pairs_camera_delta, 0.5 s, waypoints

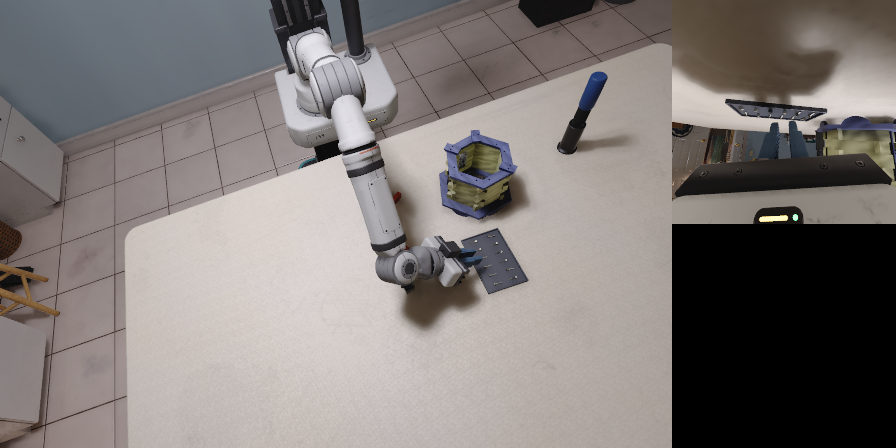R 317 76 951, 86 -5 51, -41 -66 63, 13. Base. Camera 937, -17 -50 -85

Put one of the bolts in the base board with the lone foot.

position x=+1 y=+3 z=+5 rotation rx=+8.6 ry=+1.6 rz=+5.4 | base forward=+1 left=+0 turn_left=+0.0
